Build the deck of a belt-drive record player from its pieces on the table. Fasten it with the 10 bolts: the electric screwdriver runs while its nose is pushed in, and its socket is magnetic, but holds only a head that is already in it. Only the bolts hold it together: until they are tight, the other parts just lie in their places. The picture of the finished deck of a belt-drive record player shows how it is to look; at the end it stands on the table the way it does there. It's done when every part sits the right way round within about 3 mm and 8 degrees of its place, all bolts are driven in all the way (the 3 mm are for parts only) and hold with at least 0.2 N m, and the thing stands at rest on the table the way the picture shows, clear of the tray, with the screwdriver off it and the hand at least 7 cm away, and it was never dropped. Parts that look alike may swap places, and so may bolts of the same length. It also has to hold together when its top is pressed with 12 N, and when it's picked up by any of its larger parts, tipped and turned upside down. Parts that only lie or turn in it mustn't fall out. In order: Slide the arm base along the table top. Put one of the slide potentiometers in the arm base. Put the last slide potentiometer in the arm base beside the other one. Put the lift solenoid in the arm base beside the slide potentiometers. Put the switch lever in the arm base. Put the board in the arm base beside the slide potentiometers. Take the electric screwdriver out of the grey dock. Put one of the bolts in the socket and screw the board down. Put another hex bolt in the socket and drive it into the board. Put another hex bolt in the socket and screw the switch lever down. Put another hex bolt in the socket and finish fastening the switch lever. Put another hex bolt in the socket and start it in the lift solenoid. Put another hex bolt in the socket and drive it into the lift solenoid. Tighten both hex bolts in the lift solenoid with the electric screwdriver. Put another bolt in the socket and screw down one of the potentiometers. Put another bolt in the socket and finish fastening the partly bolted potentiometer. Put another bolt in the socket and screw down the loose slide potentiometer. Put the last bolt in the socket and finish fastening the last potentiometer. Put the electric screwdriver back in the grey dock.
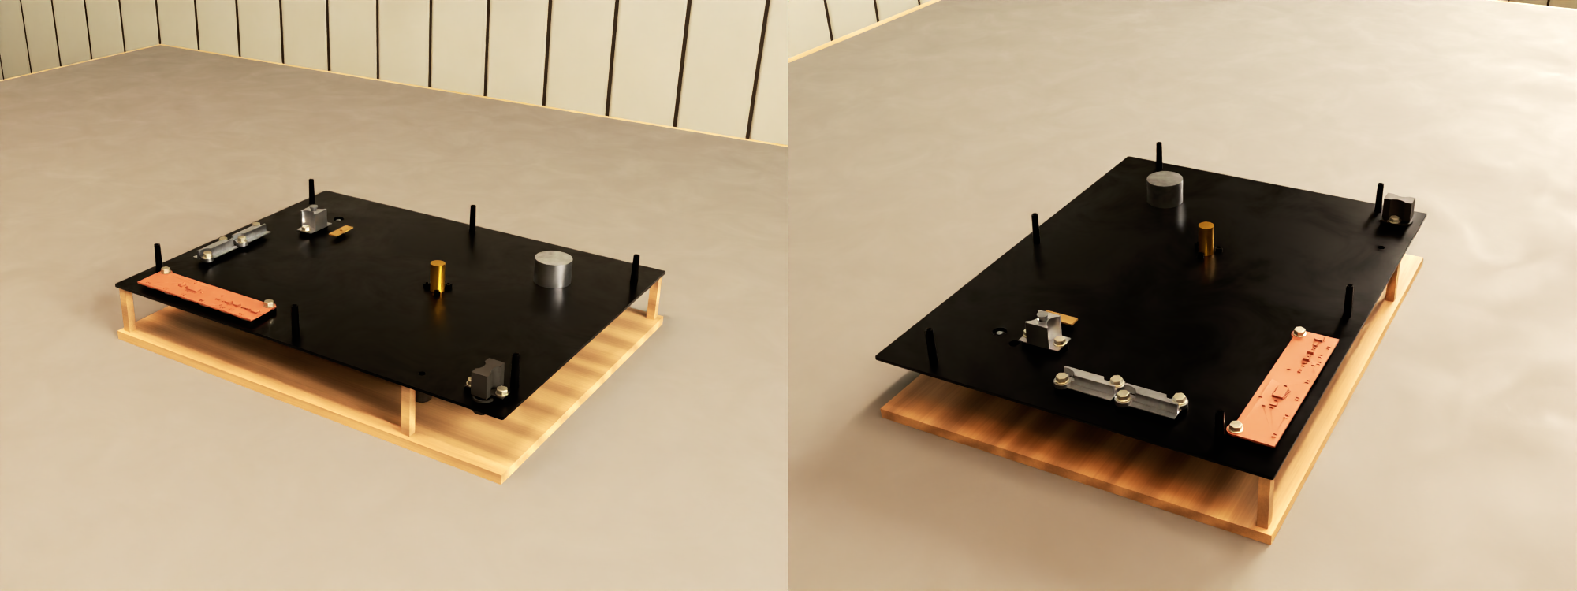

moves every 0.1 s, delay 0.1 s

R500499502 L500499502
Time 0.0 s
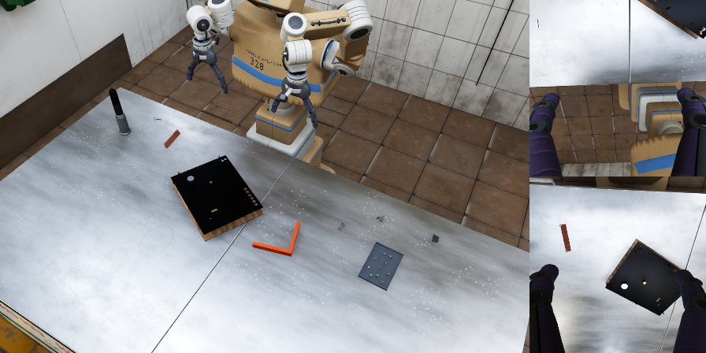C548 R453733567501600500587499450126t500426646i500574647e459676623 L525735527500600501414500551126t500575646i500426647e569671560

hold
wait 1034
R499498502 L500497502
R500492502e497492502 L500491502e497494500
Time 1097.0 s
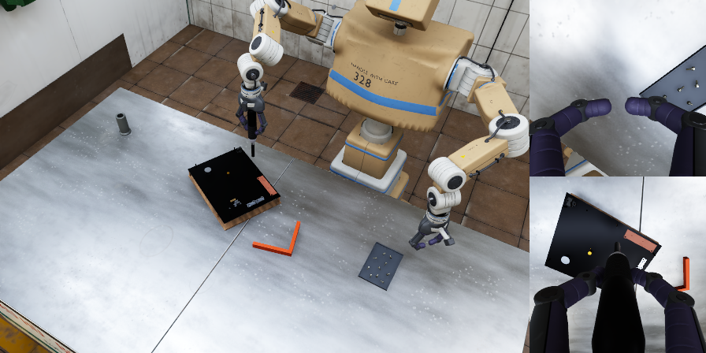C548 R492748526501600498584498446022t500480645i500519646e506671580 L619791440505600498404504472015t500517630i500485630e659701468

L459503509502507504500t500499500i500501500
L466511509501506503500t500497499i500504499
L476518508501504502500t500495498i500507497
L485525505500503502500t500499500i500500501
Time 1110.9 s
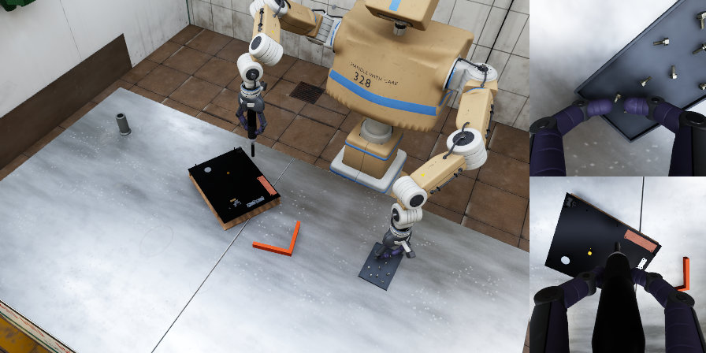C548 R492748526502600498584498446022t500480645i500519646e506671580 L602813444500600500406500466010t500514630i500487631e642718472

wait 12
L501499502
L501500502
L501501502
L502501502
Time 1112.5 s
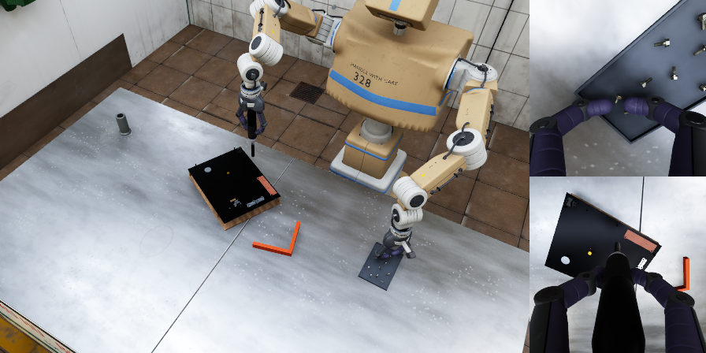C548 R492748526502600498584498446022t500480645i500519646e506671580 L602814444500600500406500466010t500514630i500487631e642719472

hold
L501500502
L501501502
L501501502
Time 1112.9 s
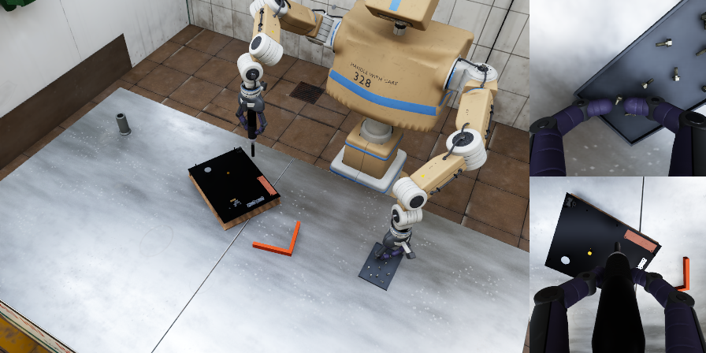C548 R492748526502600498584498446022t500480645i500519646e506671580 L602815444500600500406500466010t500514630i500487630e642719472

L501498501
hold
hold
hold
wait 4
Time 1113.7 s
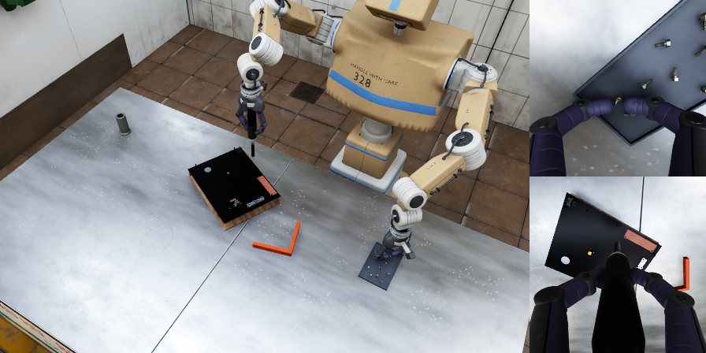C548 R492748526502600498584498446022t500480645i500519646e506671580 L602815444500600500406500466010t500514630i500487631e642719472

hold
L502498502t500496500i500505500
L502499502t500495500
Li500505500
Lt500496500i500505500
L501497502t500497500i500504500
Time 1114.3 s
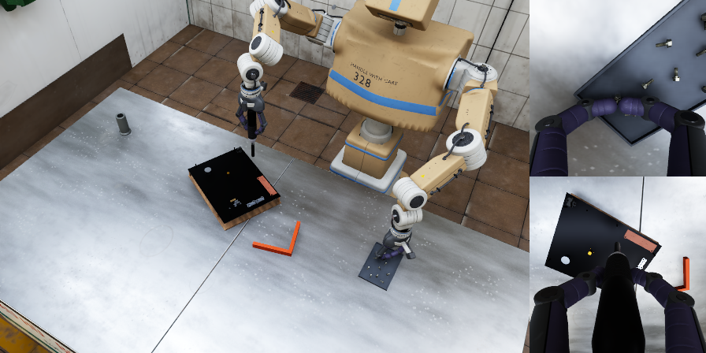C548 R492748526502600498584498446022t500480645i500519646e506671580 L602815444500600500406500466000t500509630i500493631e642719472

Lt500496500
L501502501t500500499i500502498
Lt500500498i500503497
Lt500500499
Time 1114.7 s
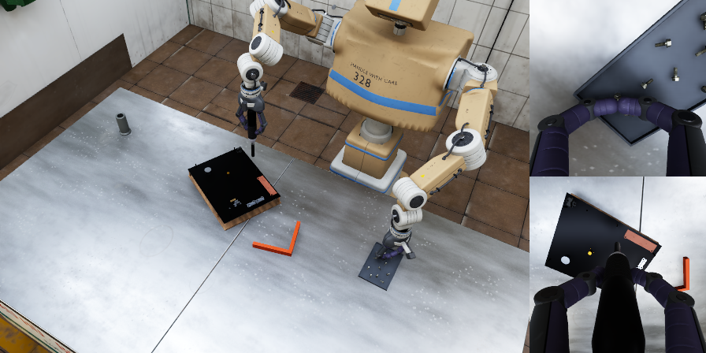C548 R492748526502600498584498446022t500480645i500519646e506671580 L602815444500600500406500466000t500508629i500494630e642719473

Li500503499
L502499502
hold
hold
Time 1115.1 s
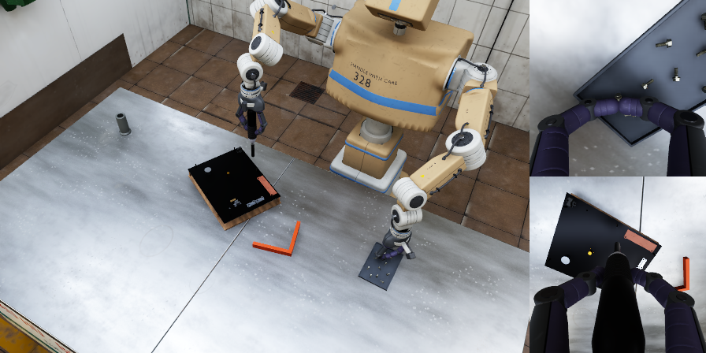C548 R492748526502600498584498446022t500480645i500519646e506671579 L602815444500600500406500466000t500508629i500494630e642719472

hold
hold
hold
hold
hold
L501499502
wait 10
L501498501t500498499i500503499
L502491502t500496498i500506497
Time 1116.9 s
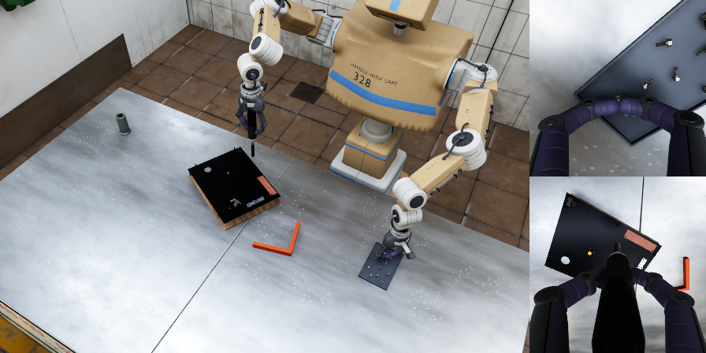C548 R492748526502600498584498446022t500480645i500519646e506671580 L602815444500600500406500466000t500508630i500494630e642719472

L502482502i500507496
L501478501t500495497
L501481501
L501488501
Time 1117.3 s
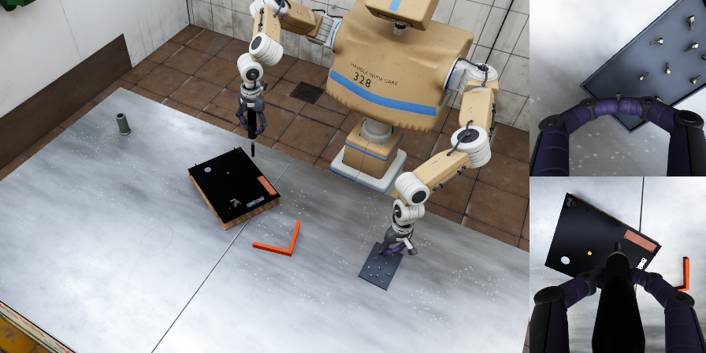C548 R492748526502600498584498446022t500480645i500519646e506671580 L602807444500600500406500466000t500508630i500494630e644714471

Li500508496
L501498501
hold
hold
hold
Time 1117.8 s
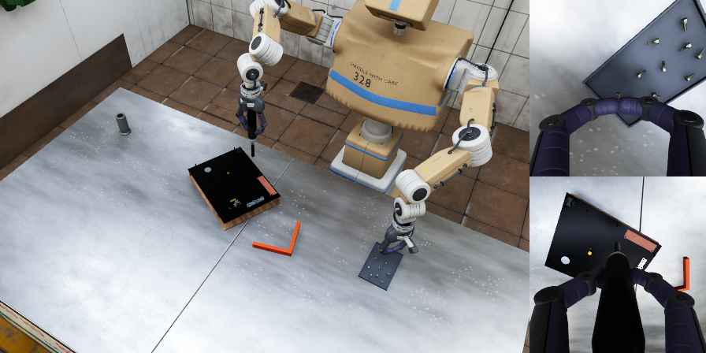C548 R492748526502600498584498446022t500480645i500519646e506671580 L602807444500600500406500466000t500508630i500495631e644714471

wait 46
Li500508495
hold
hold
hold
hold
hold
hold
hold
hold
hold
hold
L501498502500499500500
L499497504500492500500
L497495506500483500500
L495493508500471500500
L494491509500463500500
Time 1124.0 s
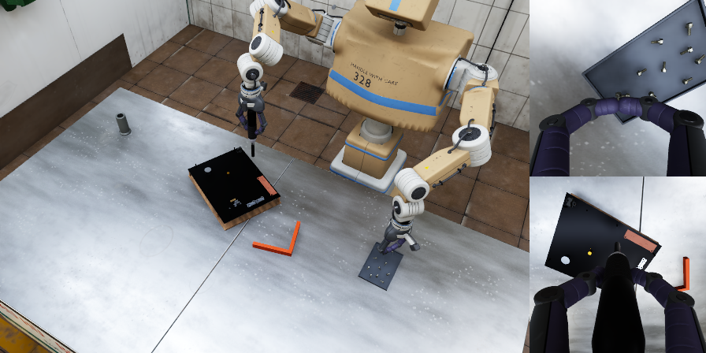C548 R492748526502600498584498446022t500480645i500519646e506671580 L600805445500600500417500444000t500508630i500495631e643714471

L493490511500459500500e495497502
Re502502496 L493490511500457500500e494493502
L493490511500456500500e493493503
Re500500496 L492489510500455501500e492493503
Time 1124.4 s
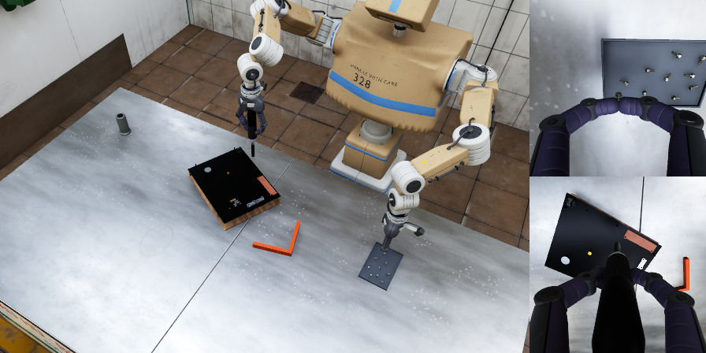C548 R492748526501600498584497446022t500480645i500519646e506671580 L597801449500600499466499406000t500508630i500495631e643711472

L492490511500455500500e492495503
Re501499496 L491489511500455500500e490492504
L492492512501455500500e490494505
Re500498496 L491489511500455501500e490493505
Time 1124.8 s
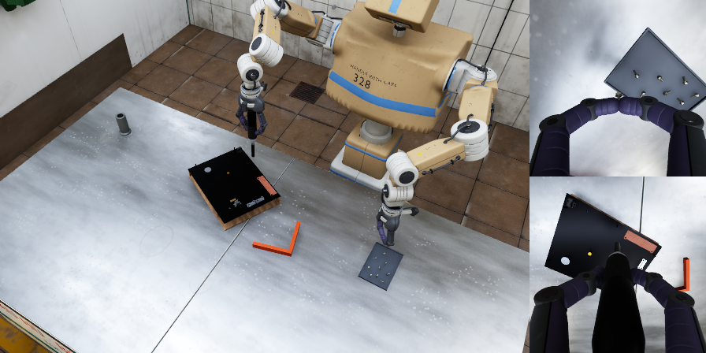C548 R492748526501600498584497446022t500480645i500519646e506671580 L593797453500600499531500405000t500508630i500495631e640708473

L493493511500455500500e490496504
L492489510500454500500e490492505
Re502503496 L493492511501455500500e490496505
L492490510501456500500e490495505
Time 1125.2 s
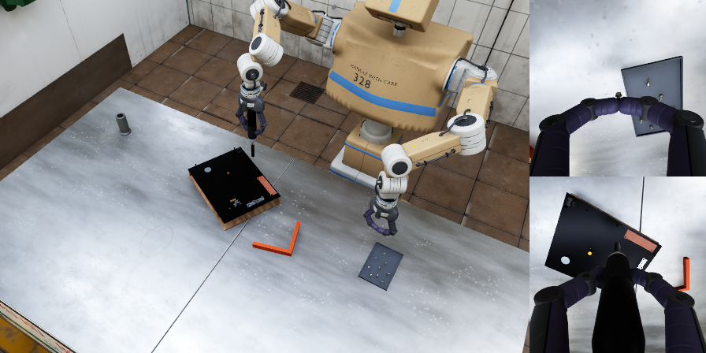C548 R492749526502600498584498446022t500480645i500519646e506672579 L590794457501600500583499444000t500508630i500495631e638705474

Re500498496 L492490510500456500500e489492506
L493493511500457500500
L491490509501459501500e491495505
L492493511502462501500t500496497
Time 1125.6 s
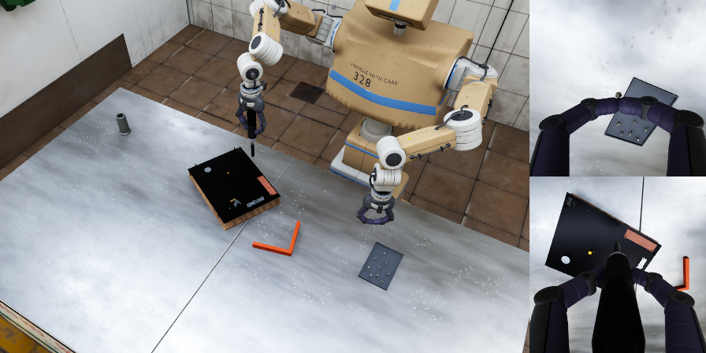C548 R492748526502600498584498446022t500480645i500519646e506671579 L586791461500600501600500504000t500508630i500495631e634703476

L492492510502466501500e492496505
L492494511503470502500
L493494511504474502500
L494495511505477503500
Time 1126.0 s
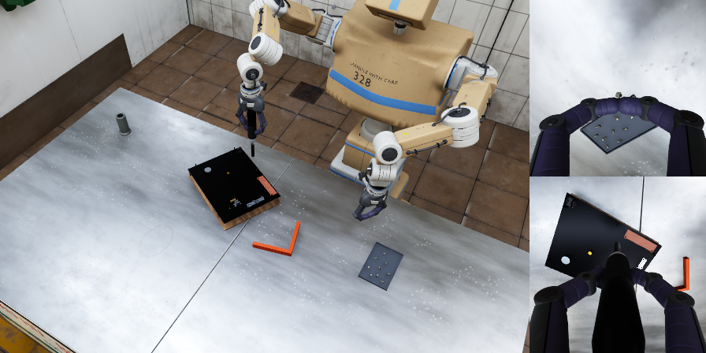C548 R492748526502600498584497446022t500480645i500519646e506671580 L582789466497600504588500547000t500508630i500495631e633702477

L494495511506481503500
L493496511506485504500
L493497510506489505500
L493498510506492506500
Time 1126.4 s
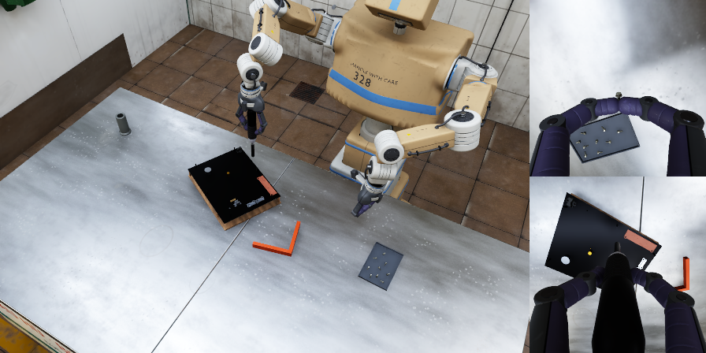C548 R492748526502600498584497446022t500480645i500519646e506671580 L579787470491599511575499566000t500508630i500495631e636704475

L493498509506493506500
L493498509506493506500
L493499509506493507500
L493498510506493507500
